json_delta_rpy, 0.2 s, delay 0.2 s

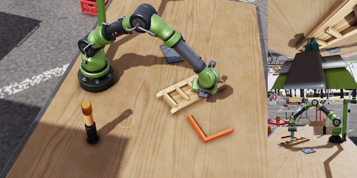R 486 -1 49, 1 47 -88, -100 -2 -2, 6. Camera 374 -795 888, -16 65 -74, 97 24 1

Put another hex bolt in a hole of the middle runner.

{"arm": {"position": {"x": 0.3, "y": 0.8, "z": -1.6}, "grip": 0.06}}
